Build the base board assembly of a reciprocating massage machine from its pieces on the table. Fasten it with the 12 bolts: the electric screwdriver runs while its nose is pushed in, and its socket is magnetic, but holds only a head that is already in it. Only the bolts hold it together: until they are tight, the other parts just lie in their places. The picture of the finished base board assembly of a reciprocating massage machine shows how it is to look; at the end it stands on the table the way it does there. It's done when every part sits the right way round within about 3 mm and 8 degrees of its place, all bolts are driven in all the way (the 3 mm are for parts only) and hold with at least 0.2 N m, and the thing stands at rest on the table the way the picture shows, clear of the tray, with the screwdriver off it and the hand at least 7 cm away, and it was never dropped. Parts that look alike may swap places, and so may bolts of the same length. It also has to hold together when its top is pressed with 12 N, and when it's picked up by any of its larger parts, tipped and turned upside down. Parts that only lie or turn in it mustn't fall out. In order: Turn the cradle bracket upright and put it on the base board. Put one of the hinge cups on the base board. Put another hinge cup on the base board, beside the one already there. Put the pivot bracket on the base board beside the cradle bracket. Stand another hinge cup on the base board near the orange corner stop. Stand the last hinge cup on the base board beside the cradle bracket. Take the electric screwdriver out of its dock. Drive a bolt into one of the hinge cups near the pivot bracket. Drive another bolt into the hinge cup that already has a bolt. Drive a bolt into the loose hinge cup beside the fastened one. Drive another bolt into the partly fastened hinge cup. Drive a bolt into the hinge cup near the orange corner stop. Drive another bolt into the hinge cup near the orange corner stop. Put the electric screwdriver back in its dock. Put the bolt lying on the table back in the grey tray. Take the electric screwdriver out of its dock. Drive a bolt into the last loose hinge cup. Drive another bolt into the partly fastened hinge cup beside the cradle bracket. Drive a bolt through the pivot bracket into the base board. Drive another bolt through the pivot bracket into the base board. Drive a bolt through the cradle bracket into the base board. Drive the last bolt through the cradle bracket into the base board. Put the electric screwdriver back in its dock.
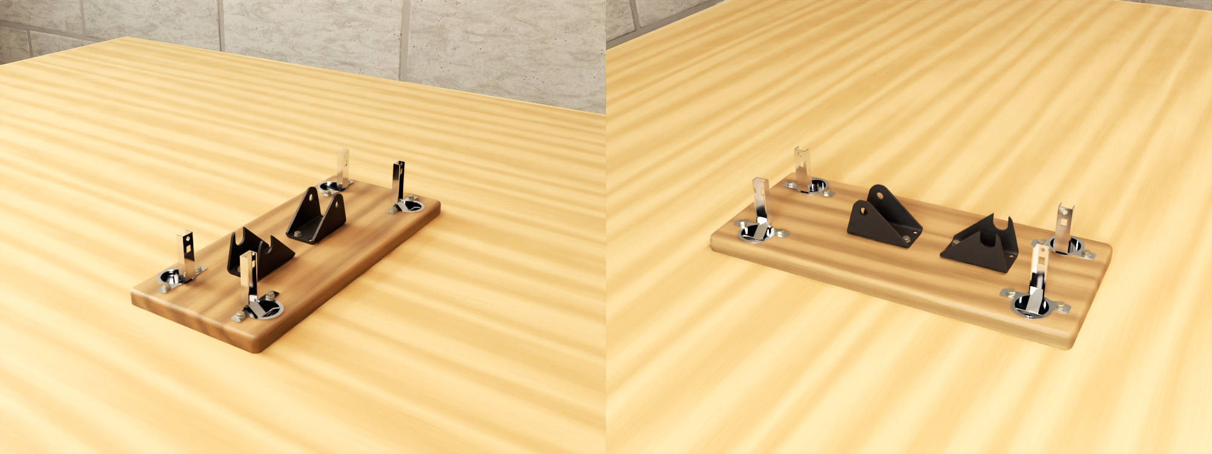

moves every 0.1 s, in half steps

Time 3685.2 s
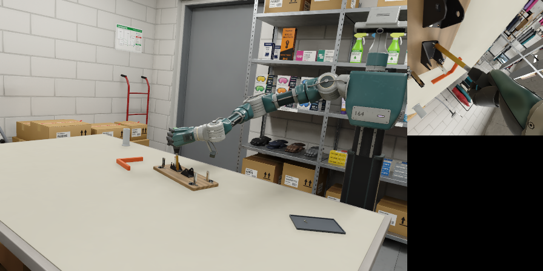C511 R468570586433506574430531435000t535565602i520539566m505538566r491534561l478533558e566530625

R507496506494500502500
R507496506494500502500
R506496504494502502500l500507491
R506496504495502504500
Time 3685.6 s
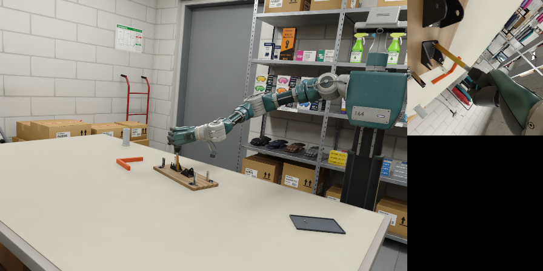C511 R469570587434507574430527434000t535565602i520539566m505538566r490534561l478533558e567530627

R509498505495500504500
R507498506r500508495
R507496506494500502500
R507496506
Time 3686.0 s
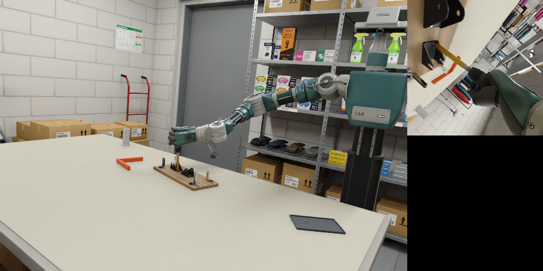C511 R470570588433508574429524434000t535565602i520539566m505538566r491534561l477533558e567529629

R507496506494500502500
R507498506495500504500
R507498506495500504500
R507496506
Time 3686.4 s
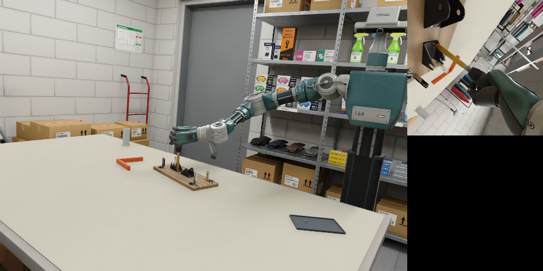C511 R471570589433508574429520433000t535565602i520539566m505538566r491534561l477533558e567528630

R507496506496502502500
R507496506494502502500
R506498504494500502500
R507496506494500502500
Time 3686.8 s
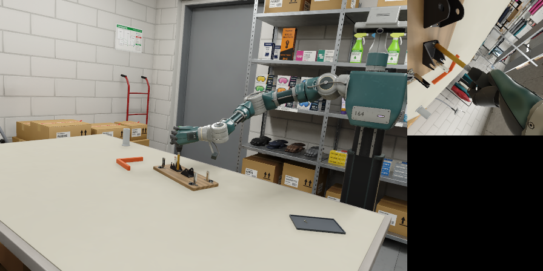C511 R472570590433509574428517433000t535565602i520539566m505538566r491534561l477533558e568527631

R507498506495500504500i501507491
R507498506497500503500
R507498506496500502500
R506496504494500502500
